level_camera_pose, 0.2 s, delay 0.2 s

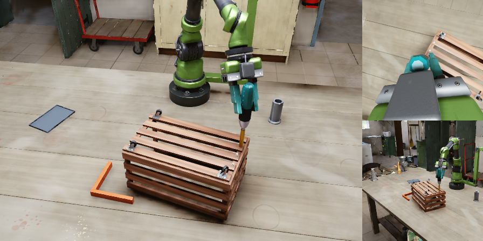R 162 522 731, 14 85 -50, -97 0 -26, 34. Camera 805, -1 61 79, 100 1 0
R540630433514585450403500474034

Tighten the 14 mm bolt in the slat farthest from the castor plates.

R541631433513585450403500475000
